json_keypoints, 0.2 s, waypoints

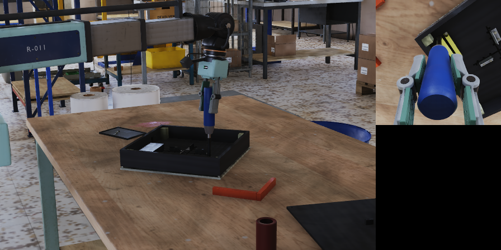R 724 159 199, -16 -4 -99, -24 97 0, 31. Base. Camera 16 -1396 583, 37 90 -25, 92 -39 -2
{"arm": {"points": [743.1, 164.5, 317.0, 730.1, 134.4, 198.7, 717.7, 184.1, 198.5]}, "base": [0.0, 0.0, 0.000]}

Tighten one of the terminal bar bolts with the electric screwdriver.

{"arm": {"points": [743.1, 164.2, 319.0, 729.9, 138.7, 200.7, 720.0, 179.0, 200.4]}}
